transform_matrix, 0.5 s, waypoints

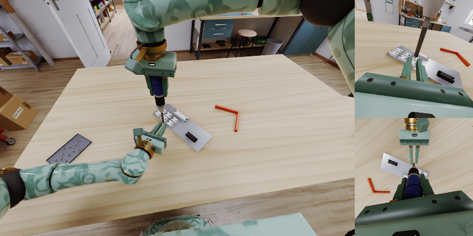R 510 11 252, 1 0 -100, 25 97 0, 33. L 502 17 73, 86 -47 -20, -47 -88 0, 13. Base. Camera 179 -9 520, 62 -8 -78, -12 -99 0
right matrix: -0.967 0.253 0.010 0.510 0.253 0.968 -0.002 0.011 -0.010 0.001 -1.000 0.252; gripper: 0.033
left matrix: 0.179 -0.474 0.862 0.502 -0.092 -0.880 -0.465 0.017 0.980 0.004 -0.201 0.073; gripper: 0.013
base: 0.000 0.000 0.000

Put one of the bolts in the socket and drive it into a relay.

right matrix: -0.967 0.254 0.010 0.526 0.254 0.967 -0.002 0.003 -0.010 0.001 -1.000 0.263; gripper: 0.023
left matrix: 0.178 -0.474 0.862 0.502 -0.092 -0.880 -0.465 0.018 0.980 0.003 -0.201 0.073
